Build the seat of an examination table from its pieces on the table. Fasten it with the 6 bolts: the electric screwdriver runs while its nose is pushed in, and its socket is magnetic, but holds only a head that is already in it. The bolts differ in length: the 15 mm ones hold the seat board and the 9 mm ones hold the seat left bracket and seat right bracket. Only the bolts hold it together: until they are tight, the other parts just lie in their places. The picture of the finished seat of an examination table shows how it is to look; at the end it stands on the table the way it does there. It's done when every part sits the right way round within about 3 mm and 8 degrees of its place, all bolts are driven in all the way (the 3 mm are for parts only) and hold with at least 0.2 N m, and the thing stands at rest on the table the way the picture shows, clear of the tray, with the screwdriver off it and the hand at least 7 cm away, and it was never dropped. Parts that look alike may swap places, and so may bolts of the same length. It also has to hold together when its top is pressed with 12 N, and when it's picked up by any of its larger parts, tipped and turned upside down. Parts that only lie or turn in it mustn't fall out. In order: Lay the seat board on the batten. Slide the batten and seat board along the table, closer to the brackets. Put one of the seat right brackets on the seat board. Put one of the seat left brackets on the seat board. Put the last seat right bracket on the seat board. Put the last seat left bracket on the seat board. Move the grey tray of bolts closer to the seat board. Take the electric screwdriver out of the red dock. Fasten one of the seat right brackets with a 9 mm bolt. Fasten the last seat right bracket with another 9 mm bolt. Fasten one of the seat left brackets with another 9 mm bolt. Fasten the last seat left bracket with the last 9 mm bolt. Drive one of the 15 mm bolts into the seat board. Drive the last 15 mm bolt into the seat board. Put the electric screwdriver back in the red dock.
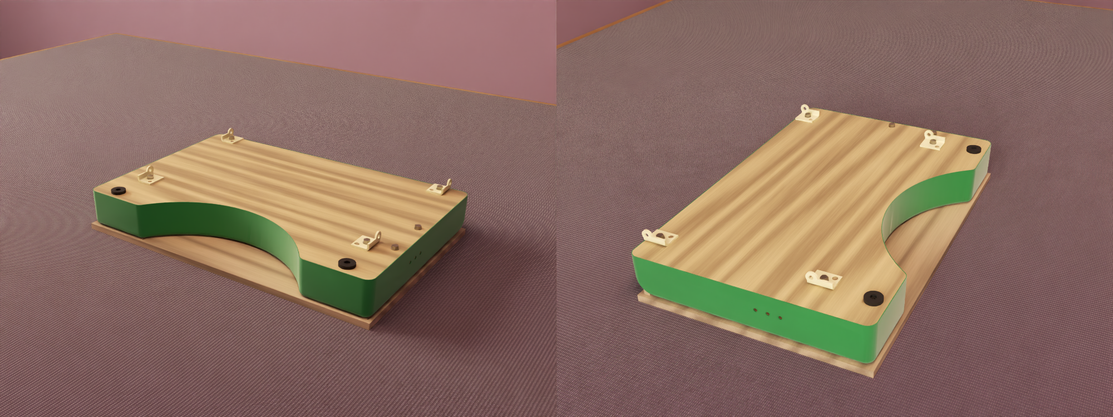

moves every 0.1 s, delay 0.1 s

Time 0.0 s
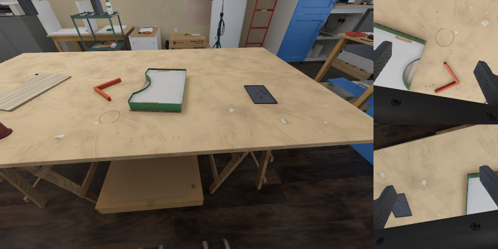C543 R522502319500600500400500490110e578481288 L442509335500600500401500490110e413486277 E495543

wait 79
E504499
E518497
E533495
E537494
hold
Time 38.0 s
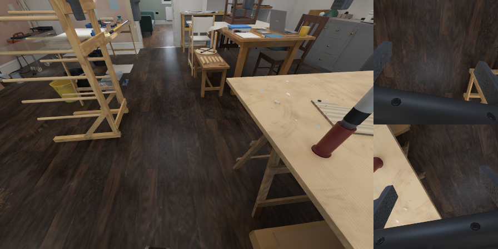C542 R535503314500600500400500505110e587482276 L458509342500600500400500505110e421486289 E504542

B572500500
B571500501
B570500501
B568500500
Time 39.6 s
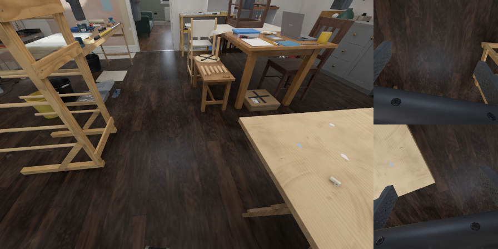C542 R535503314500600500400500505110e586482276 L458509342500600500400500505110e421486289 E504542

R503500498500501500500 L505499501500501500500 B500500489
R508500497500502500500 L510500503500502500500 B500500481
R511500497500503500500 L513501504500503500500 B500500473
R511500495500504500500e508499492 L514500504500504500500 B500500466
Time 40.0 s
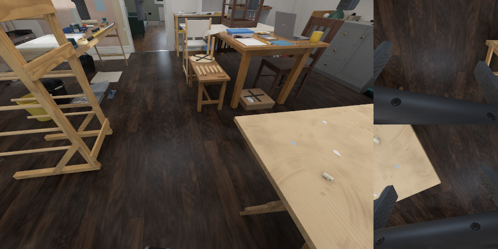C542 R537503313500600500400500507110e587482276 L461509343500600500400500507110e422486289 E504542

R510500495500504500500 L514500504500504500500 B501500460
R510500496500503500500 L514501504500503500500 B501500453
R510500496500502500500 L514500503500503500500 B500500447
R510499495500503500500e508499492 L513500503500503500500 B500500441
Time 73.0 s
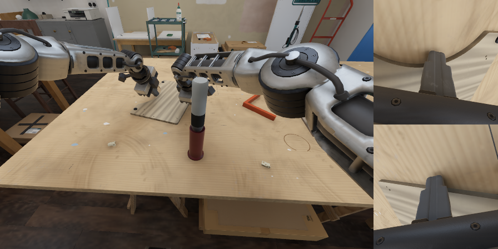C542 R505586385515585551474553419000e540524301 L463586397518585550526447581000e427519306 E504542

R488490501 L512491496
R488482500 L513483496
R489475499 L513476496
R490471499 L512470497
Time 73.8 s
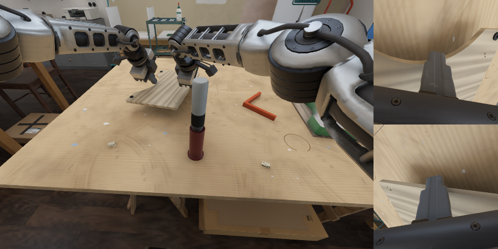C542 R505568385516585551474553419000e539516300 L463568397517585550526447581000e426512304 E504542

R489472499 L512469497
R489477499 L512475498
R489483499 L513481498
R490490499 L513489498
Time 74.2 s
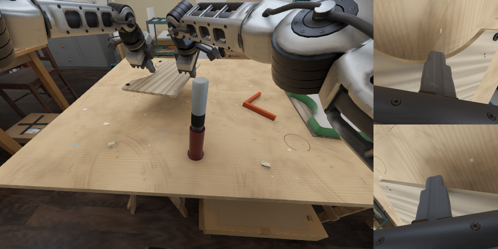C542 R505557385516585551474553419000e538512299 L463557397517585550526447581000e427507303 E504542

hold
L512497497
hold
R490500500
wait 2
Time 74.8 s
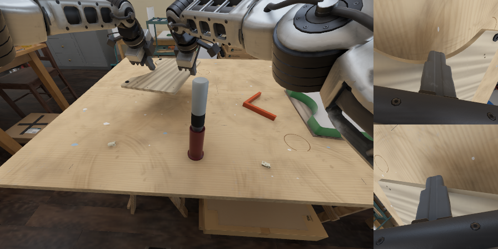C542 R505555385516585551474553419000e537511298 L463556397517585550526447581000e428506303 E504542

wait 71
R489500499
R488500500 L513499496
R487500500 L514499496
L514498496
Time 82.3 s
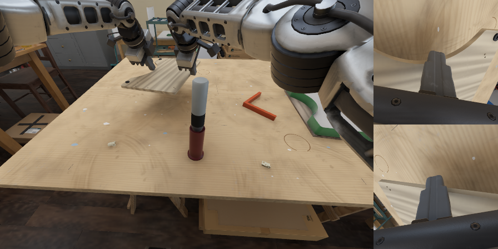C542 R505555386516585551474553420000e537512298 L463556397517585550526447581000e428506303 E504542

hold
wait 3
R488499499 L515496496
R488494499e501494501 L515491496e502493501
R487486499e501487501 L515484496e502486501
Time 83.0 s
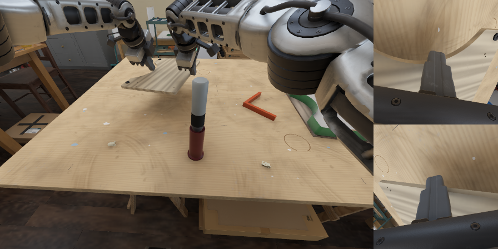C542 R505555386516585551474553420000e536512298 L463556397516585550526447581000e428506303 E504542

R487480499e499479500 L514478496e502480501
R487476499e499474499 L514474496e502475501
R487471500e499470500 L514469497e502471501
R487467499e499467500 L514465496e502468501
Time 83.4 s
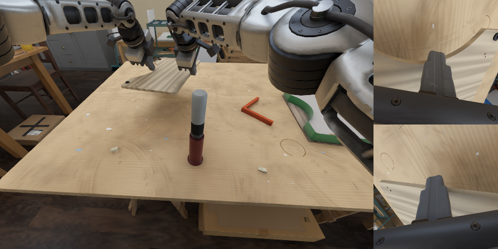C542 R505555385516585551474553420000e537512298 L463555397516585550526447581000e428506302 E504542

R487466499e500465501 L514464496e500465502
R487466500e501463502 L514464496e499464503
R487467500e501463503 L515465497e498463504
R487469500e501464505 L515468497e497464505
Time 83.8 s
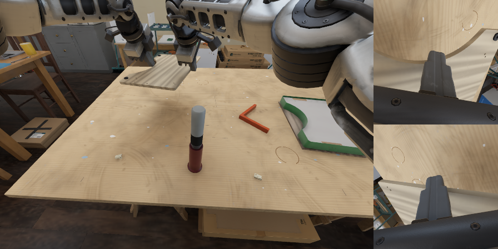C542 R505551385515584552474554420000e536509297 L463551397517585550526447581000e429503302 E504542

R487473501e502467506 L514471497e495467506
R487479501e502472507 L514476498e494471506
R487485501e503477507 L514483498e494477507
R487492500e503484507 L514490497e494485506
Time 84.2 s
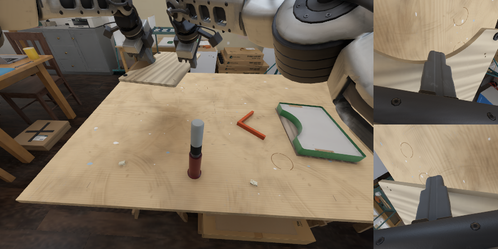C542 R505549385515584552474554420000e536507297 L463549397517585551526447581000e430502301 E504542

Re502492506 Le495492505
hold
hold
hold
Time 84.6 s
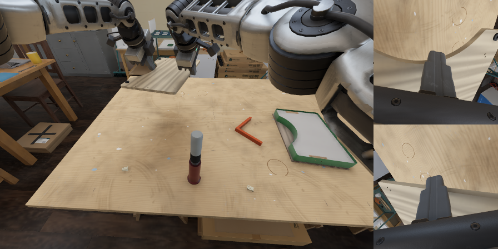C542 R505555385516585551474553420000e537512298 L463556397516585550526447581000e428506303 E504542

hold
hold
hold
hold
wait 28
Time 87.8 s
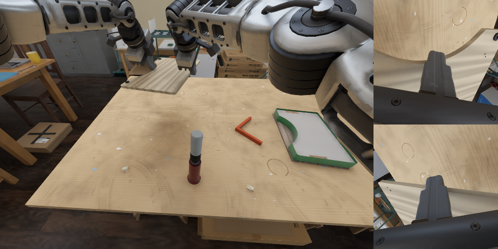C542 R505555385516585551474553420000e537512298 L463555397516585550526447581000e428506303 E504542

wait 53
B500500501
R484500500501496503500 L511498496 B500500510
R473500500501494503500 L499498494499500497500 B500500526
R457500499500492503500 L483498490499497496500 B500500542
R452501494501491503500e467522493 L475497488500496496500 B500500549
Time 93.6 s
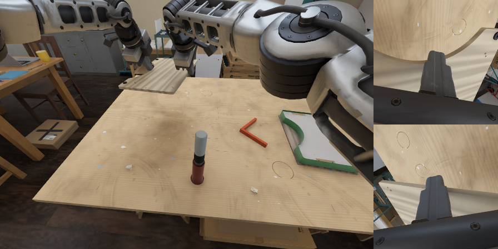C542 R501555386515585551476553419000e535513297 L459556396514585550524448582000e427506303 E504542

R500523494494505502500e492514500 L486497490 B500500543
R485498499502496504500e502503502 L510497496e498499499 B500500527
R494487506505495503500 L525500505499504499500 B498500509
R512489503503500501500e531489509 L534501507499506499500 B490500500
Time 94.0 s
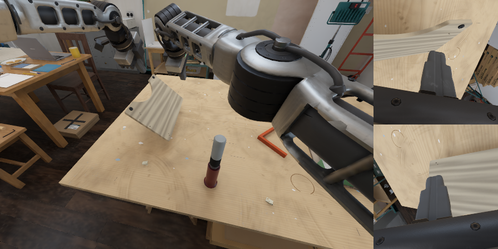C542 R491556384509585552479553418000e525520296 L456556394516585551522447582000e419503299 E504542

R531497503500505500500 L531498506500505500500 B477500498
R521500498500503500500e524486505 L520499501500503500500 B464500500
L506497499 B454500501
Re501493499 B446500501
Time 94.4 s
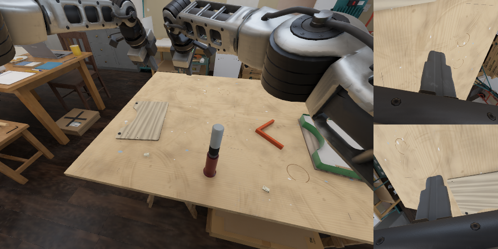C542 R501556385512585552475553419000e536515301 L466555396520585549526447581000e428506305 E504542

B440500501
B436500500
R501499499e499495498 L500500499 B436500500
R501499500 L500500500 B439500501
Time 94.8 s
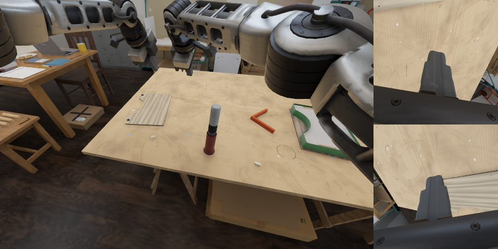C542 R501556385512585552475553419000e537514302 L467555396520585549526447581000e428506307 E504542

R500500501 L500500500 B444500501
L499500501 B451500501
R501501500 L500501501 B461500500
B472500500
